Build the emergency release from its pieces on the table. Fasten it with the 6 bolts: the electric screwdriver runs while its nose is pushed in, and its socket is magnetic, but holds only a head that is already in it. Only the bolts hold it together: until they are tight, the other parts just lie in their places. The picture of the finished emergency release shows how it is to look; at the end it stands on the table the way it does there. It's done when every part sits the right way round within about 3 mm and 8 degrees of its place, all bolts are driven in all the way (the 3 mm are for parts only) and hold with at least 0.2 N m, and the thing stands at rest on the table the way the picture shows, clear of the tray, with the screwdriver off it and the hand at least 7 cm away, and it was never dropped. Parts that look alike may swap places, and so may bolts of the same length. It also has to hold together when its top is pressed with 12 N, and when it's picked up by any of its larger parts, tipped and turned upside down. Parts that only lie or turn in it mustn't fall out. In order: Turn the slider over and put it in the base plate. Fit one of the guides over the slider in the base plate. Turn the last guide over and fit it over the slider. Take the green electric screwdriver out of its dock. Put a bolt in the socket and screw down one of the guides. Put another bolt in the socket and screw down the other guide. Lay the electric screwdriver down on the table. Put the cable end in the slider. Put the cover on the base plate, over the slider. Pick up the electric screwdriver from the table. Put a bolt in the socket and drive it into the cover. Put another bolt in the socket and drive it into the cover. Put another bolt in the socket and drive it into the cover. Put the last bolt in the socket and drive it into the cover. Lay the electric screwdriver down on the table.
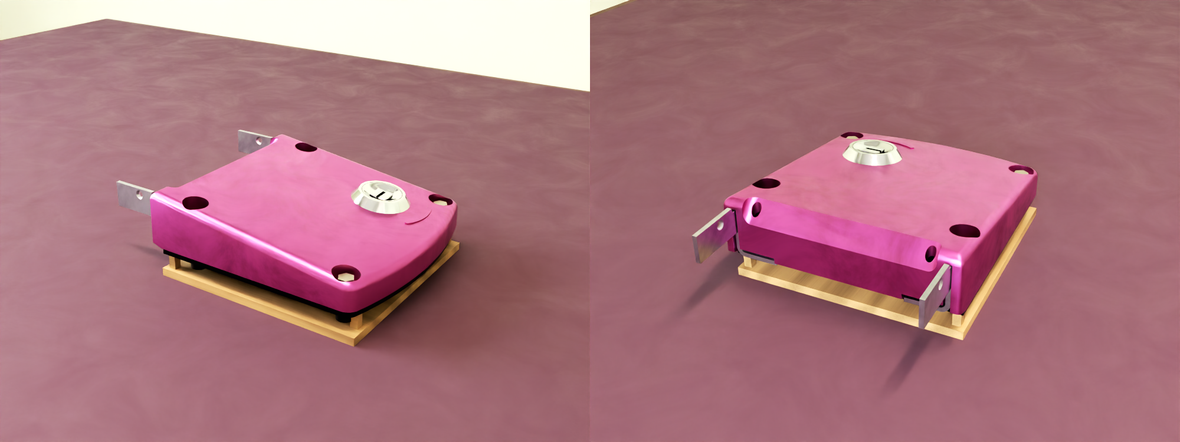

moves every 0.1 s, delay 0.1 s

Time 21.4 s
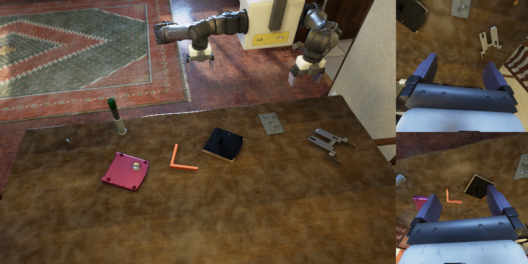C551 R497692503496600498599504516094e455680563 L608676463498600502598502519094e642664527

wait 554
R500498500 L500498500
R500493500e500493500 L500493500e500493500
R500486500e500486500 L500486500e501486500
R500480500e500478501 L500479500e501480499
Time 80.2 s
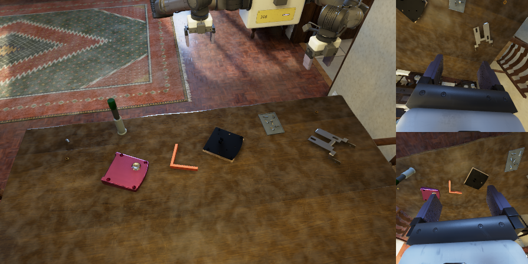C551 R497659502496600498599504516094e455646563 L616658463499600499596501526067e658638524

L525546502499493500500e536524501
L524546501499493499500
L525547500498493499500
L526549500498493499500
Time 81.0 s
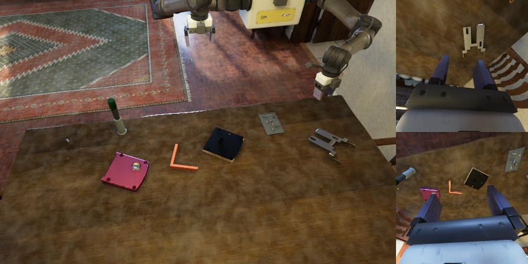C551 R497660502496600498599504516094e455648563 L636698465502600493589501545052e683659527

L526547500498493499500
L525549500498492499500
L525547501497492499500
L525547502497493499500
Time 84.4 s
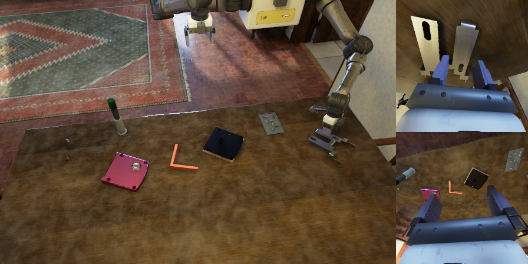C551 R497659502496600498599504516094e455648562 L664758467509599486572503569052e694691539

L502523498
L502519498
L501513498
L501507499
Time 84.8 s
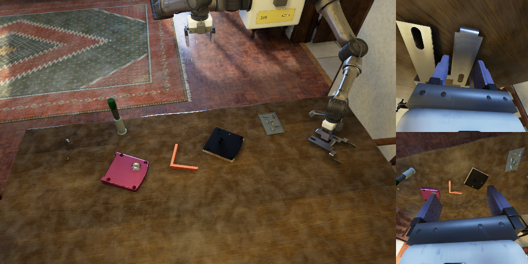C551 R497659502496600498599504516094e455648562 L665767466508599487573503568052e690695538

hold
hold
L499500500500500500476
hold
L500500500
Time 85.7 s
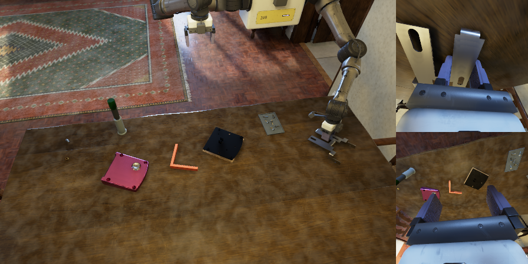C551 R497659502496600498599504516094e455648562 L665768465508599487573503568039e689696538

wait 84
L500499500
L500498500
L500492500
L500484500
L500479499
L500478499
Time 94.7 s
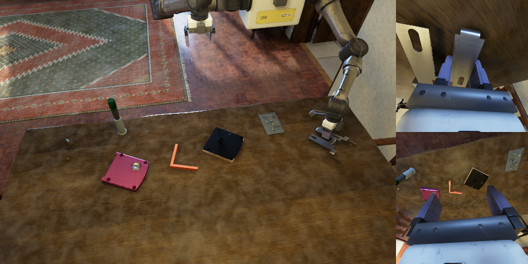C551 R497659503496600498599504516094e455648562 L665764466508599488573502568039e690694538

L499483499
L500489499
L500495499
hold
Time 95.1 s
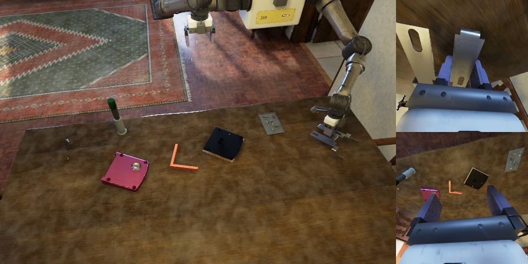C551 R497659503496600498599504516094e455648562 L665758466508599488573502568039e693691538

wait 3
L501498499499500500500
B504500499
B510500497
B519500495
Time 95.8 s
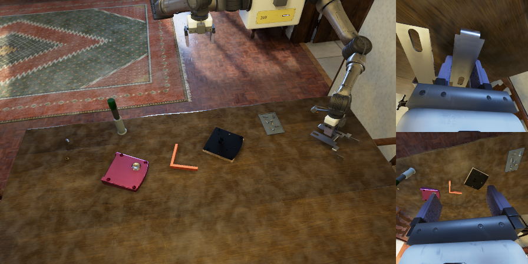C551 R497659502496600498599504516094e455648561 L665758465508599488573502568039e693691536

L499498498 B528499493
B536499490
B543500488
B549501486
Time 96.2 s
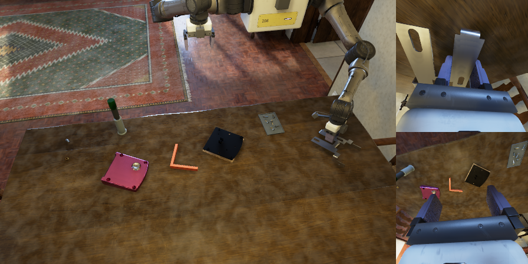C551 R496659494496600498599504514094e455648554 L663758453508599487574503567039e693691525

B555501485
B561501483
B566502482
B570503481
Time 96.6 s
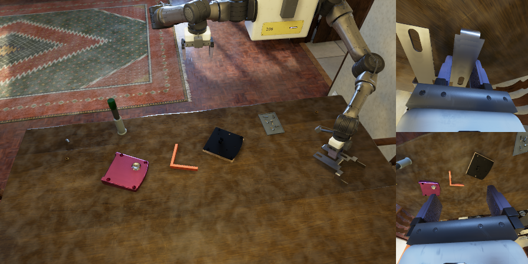C551 R494659473496600499600504509094e457648533 L659758425507599487578503563039e692691491

B571504481
L500499500 B573506480
B573507480
B573507480
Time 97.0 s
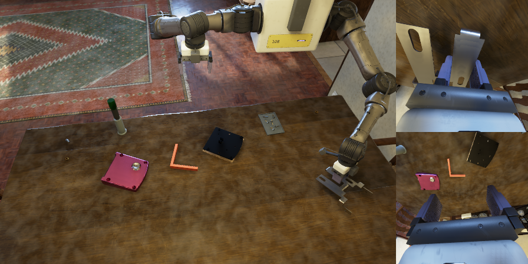C551 R492659453496600499600504504094e458648517 L654758396507599487581503559039e691691465

B571508481
B569509481
B566510482
B561510483
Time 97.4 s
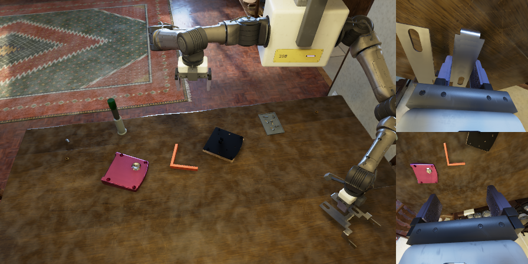C551 R491659429496600499600504498094e460648496 L650758363506599486584502554039e690691430

B556510484
B550509486
B543508488
B536508490
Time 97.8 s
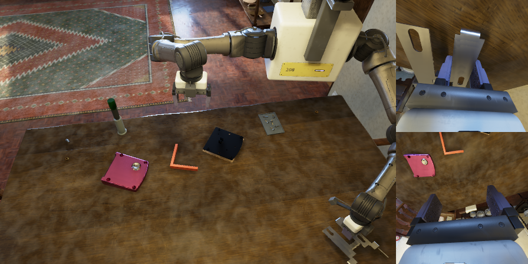C551 R489659409496600499600504493094e462648475 L645758335505599486587502550039e688691397

B528507492
B520504494
B512502496
hold
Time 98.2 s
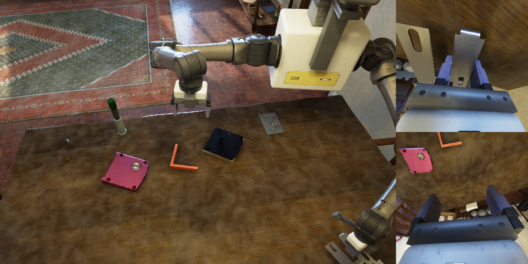C551 R489659401496600499600504491094e463648469 L643758323505599486588503548039e688691386

hold
hold
hold
hold
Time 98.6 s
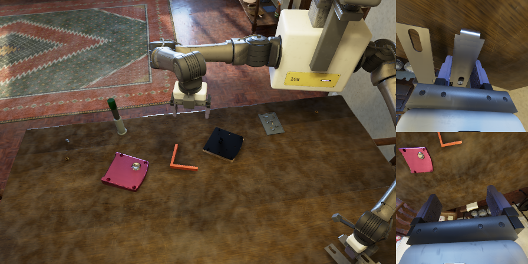C551 R489659401496600499599504491094e463648469 L642758323505599486588503548039e688691386

hold
hold
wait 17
R501500499500500499500
R504501497499501497460
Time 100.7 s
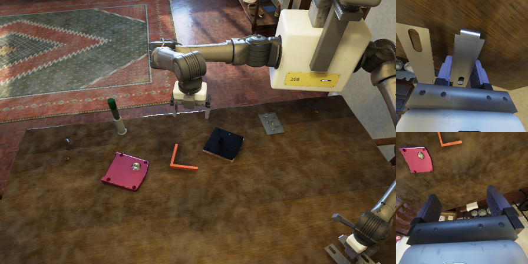C551 R489659401496600499599504491094e463648469 L642758323505599486588503548039e688691386

R510502491498503492460
R517504485497505486460
R523504479496507480500
R525504475496509477500
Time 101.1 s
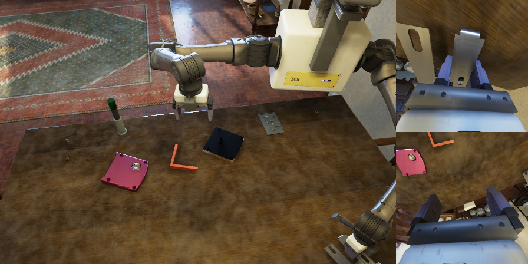C551 R493660397507600497599493487094e463648468 L642758323505599486588503548039e688691386

R525504474496509476460
R524503474496510476460
R520501475496511477460
R517498475497512477464
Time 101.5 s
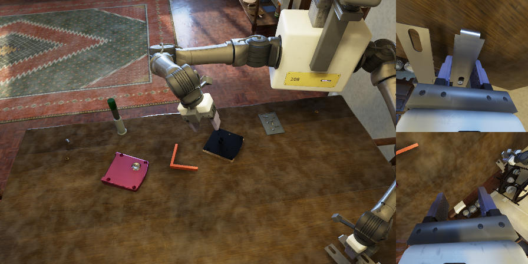C551 R505663386542590487586456475054e464651465 L642758323505599486588502548039e688691386

R514495475498513477500
R512493475499513477500
R510492474500514478500
R509492474500514478500
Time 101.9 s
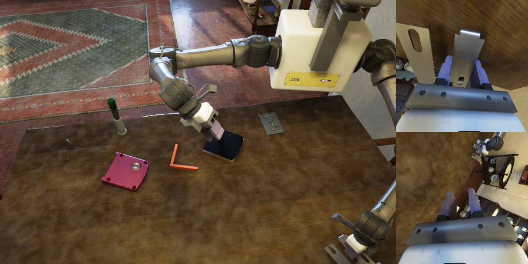C551 R511661377563574477565434464022e464652463 L642758323505599486588503548039e688691386

R506492476500514479500
R501493477501514480500e500502499
R496493476502514481500
R494493475503515480500
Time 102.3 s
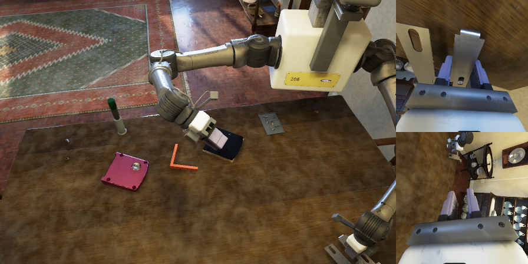C551 R514658367576553463534419453022e464654462 L642758323505599486588502548039e688691386

R493494474503516479500
R492493474503516479500
R489493474503516480500
R487495475504516481500
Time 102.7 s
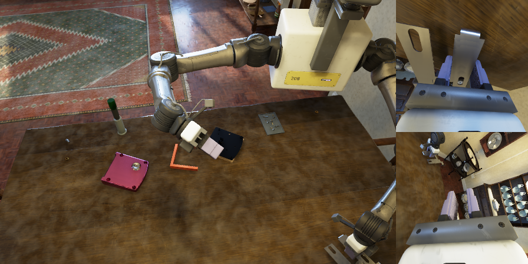C551 R512655356579532448498416446022e465656460 L642758323505599486588502548039e687691386

R483499477504517481500
R480502478505517481500
R476503479505517481500
R474503479505517481500
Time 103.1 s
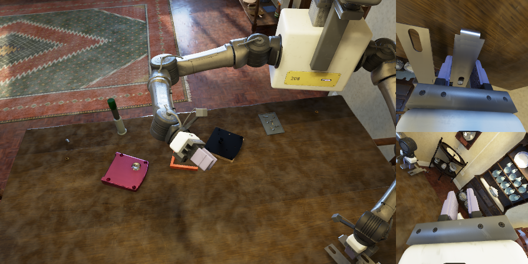C551 R506654346571515431463425445022e465659459 L642758323505599486588503548039e687691386

R474505479505517482500
R473507479505517482500
R472510482506518482500
R468514485506518482500
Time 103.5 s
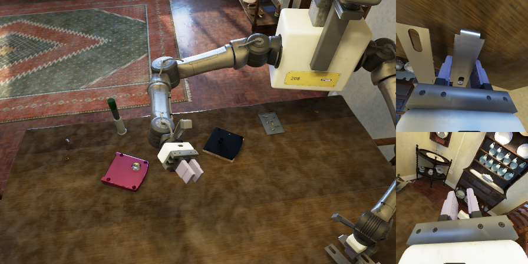C551 R495656337555503416432443453022e466662458 L642758323505599486588503548039e687691386

R467517487506518482500 L500499500
R466519489507519482500
R466520490507519483500
R465521491507519483500
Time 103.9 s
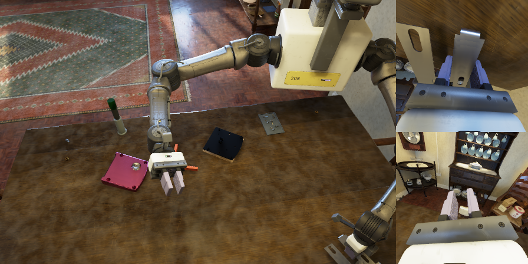C551 R482662331532500405410468470022e466664458 L642758323505599486588503548039e687691386

R466524491507519483500
R466524493507519483500
R466529498507519484500e501502497
R465533504508520485500
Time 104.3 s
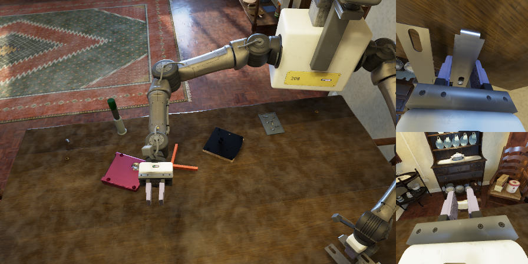C551 R466672327502506400400497498022e466664456 L643758323505599486588503548039e687691386

R467536508508520485500
R467534509508520485500
R468536510508520485500
R468536511508520485500
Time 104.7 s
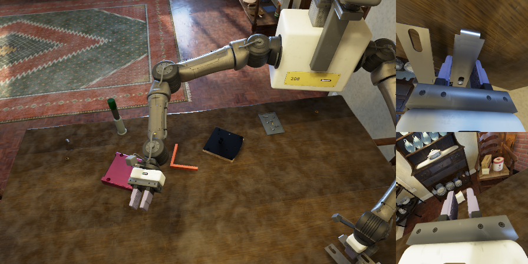C551 R453685329480517404404515523022e466665456 L642758323505599486588503548039e688691386

R470538515509521485500
R473538518509521486500
R477538523509521487500
R480538526509521488500
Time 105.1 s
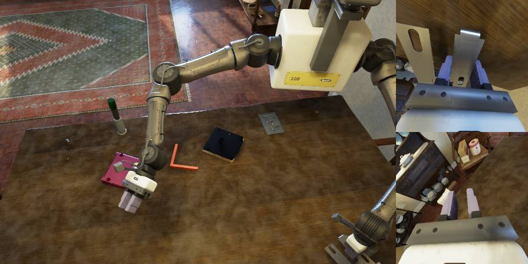C551 R440700335458535416420530552022e467666455 L642758323505599486588503548039e688691386

R482537527509520489500
R482537526509519489500
R483539527509520488500
R484539530510521488500
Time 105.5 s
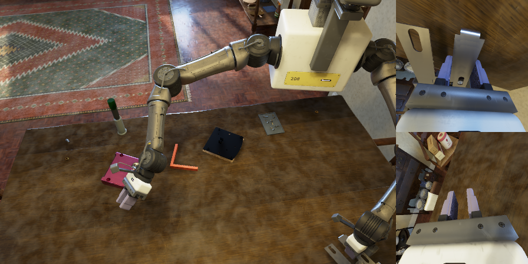C551 R430718347443555439448533579022e468669454 L642758323505599486588503548039e688691386

R489537534511521489500
R493533537511521490500
R498532539512521491500
R500532541513521491500
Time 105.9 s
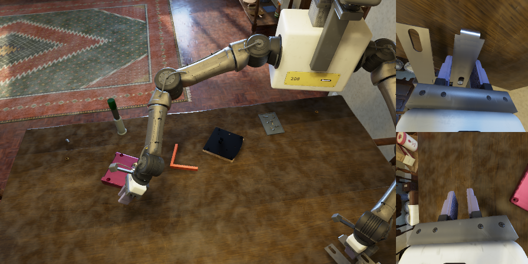C551 R425732360439570463476528593022e468671454 L642758323505599486588503548039e688691386

R502532541513521491500
R501531541512521491500
R499531536510519492500
R498531529508515493500
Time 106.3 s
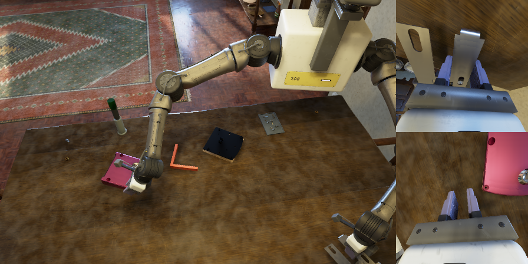C551 R425746377442581495508512599022e469675454 L642758323505599486588503548039e688691386

R496529518505509496500
R495524508503504498500
R496515503
R499507500
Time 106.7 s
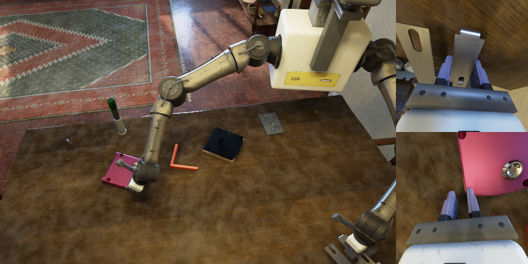C551 R423758386448585510523503597022e471680451 L643758323505599486588502548039e688691386

hold
R500501500
hold
hold
hold
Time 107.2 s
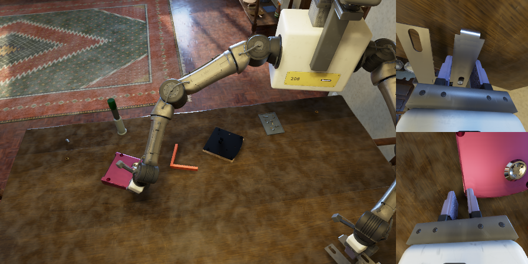C551 R423760387448585511523502597022e472681450 L642758323505599486588503548039e688691386

R500500499
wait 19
R498501500
R496504500
R493508500
R491511500500500501500
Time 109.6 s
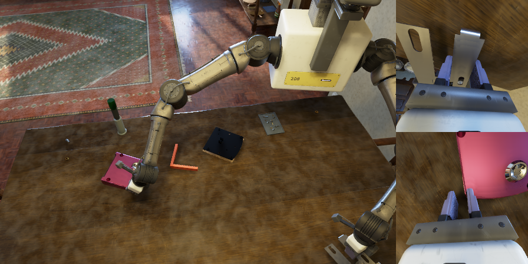C551 R422761387448585510523502597022e472682450 L642758323505599486588503548039e688691386

R491511501
R494511501
R497508501
R499506500
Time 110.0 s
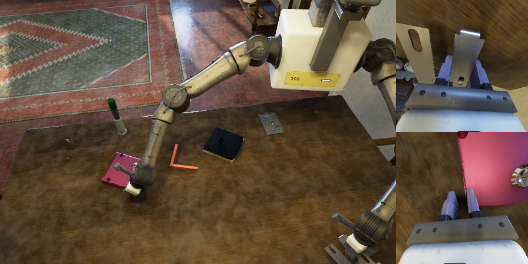C551 R419766387448585511523502597022e475685447 L642758323505599486588503548039e688691386

R500504499
R501502500
hold
hold
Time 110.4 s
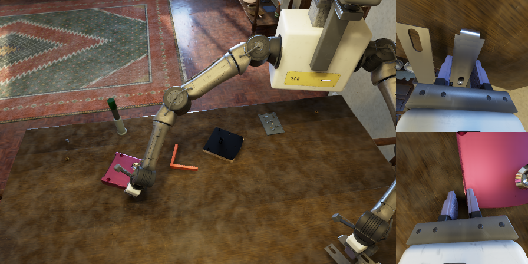C551 R419768387448585511523502597022e476686446 L643758323505599486588503548039e688691386

hold
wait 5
R501500499500499500500
R503500498500498500500
R507500498500497500500
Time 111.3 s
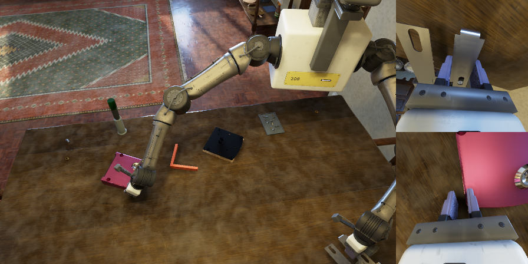C551 R419768387447584510523502597022e476686446 L642758323505599486588503548039e688691386

R510500497500495500500
R516501495500492500500e493492507
R523501492500489499500
R531503489499486498500
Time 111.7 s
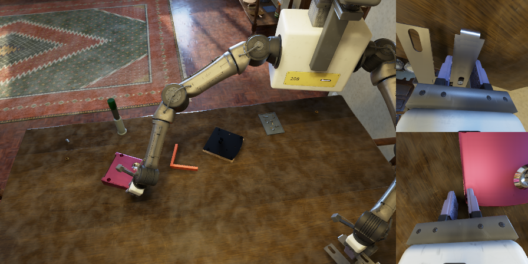C551 R421767387446584507516502599023e474684449 L642758323505599486588503548039e688691386

R530501491500485499500
R530500492500485500500
R532500491500485500500
R534501491500486500500
